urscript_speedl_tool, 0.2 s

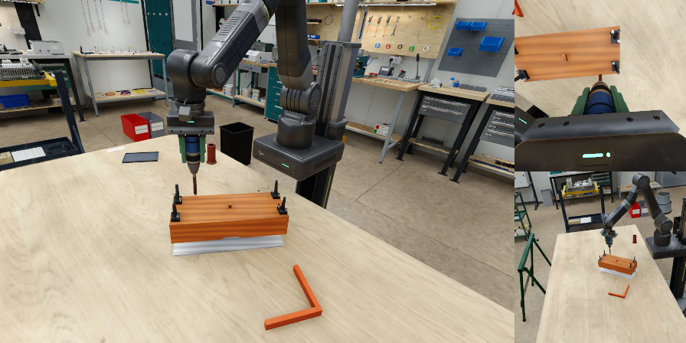R -150 310 630, 0 100 0, -98 0 -18, 37. Base. Camera 552, 3 48 88, 100 -7 0

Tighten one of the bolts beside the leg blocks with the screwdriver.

speedl(in_tool([0.000, 0.001, 0.003, 0.00, 0.00, 0.00]), a=5)
rq_move(194)
set_base([0.000, 0.000, 0.00])
